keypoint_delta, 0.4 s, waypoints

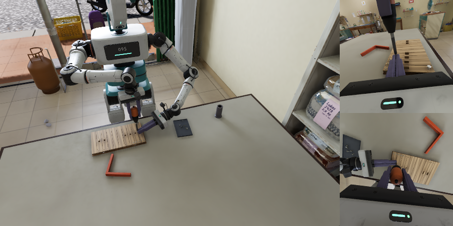R -207 809 899, -1 100 0, -93 0 -37, 38. L -198 944 905, -85 25 -47, -48 0 88, 1. Base. Camera 1761, -1 66 75, 100 2 0

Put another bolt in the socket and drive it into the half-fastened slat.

R497501500496500483508500516 L500500500503499496499499504
